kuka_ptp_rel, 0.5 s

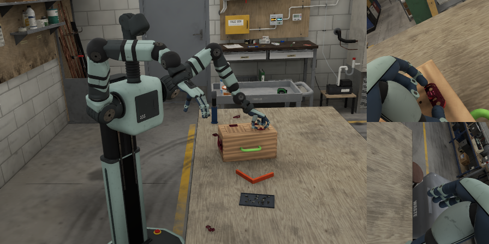R joints 162 15 36 94 45 -31 -14, 531 -140 473, 0 0 -100, 100 0 0, 81, tips 13 -10 103, 18 89 104, 3 89 105, -11 90 102. L joints 148 45 -44 107 -27 12 -5, 430 524 165, 31 -31 -90, -71 -70 0, 22, tips 14 -15 91, 14 -62 92, 5 -37 55, -9 -35 49. Torso joints 748. Base. Camera 1312 -1108 892, -62 71 -34, 76 64 -5

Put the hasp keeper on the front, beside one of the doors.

L: PTP_REL {A1 -1.78, A2 1.41, A3 1.37, A4 -0.68, A5 -0.01, A6 1.00, A7 -0.70}
L: GRIP(19.0)
L: SET_thumb({thumb_x 0.0, thumb_y 0.9, thumb_z -0.1})
L: SET_middle({middle_x 0.0, middle_y -0.3, middle_z 1.2})
L: SET_ring({ring_x 0.0, ring_y 0.0, ring_z 1.0})
